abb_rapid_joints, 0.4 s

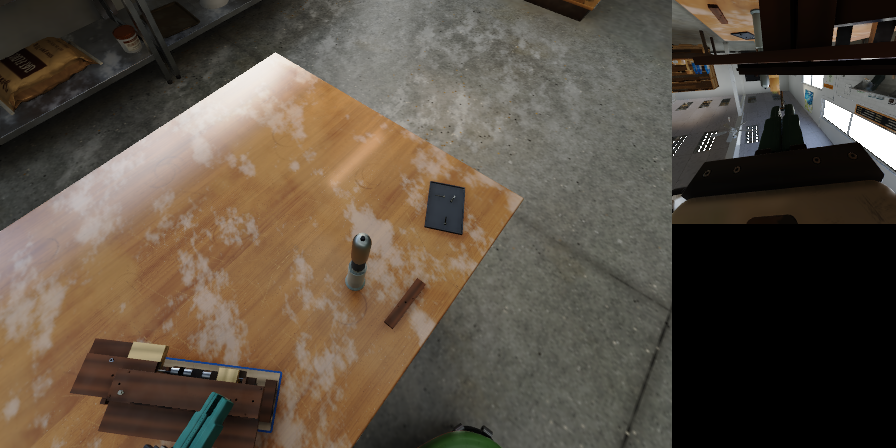R joints -120 48 102 57 -137 -96 112, 549 327 215, 63 -77 -10, 76 64 -15, 6. Torso joints 575. Base. Head -24 62. Camera 501 169 717, 43 -19 -88, -41 -91 0
MoveAbsJ [-120.3,48.3,102.2,57.4,-136.7,-96.4,111.9], vmax, fine, tool0;
g_MoveTo 5.9;
Set_torso [575.0];
Set_base [0.0,0.0,0.0];
Set_head [-24.0,62.0];

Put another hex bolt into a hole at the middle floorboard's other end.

MoveAbsJ [-119.4,48.3,103.2,55.6,-137.4,-96.4,113.5], vmax, fine, tool0;
g_MoveTo 0.0;
Set_base [0.0,0.1,0.0];
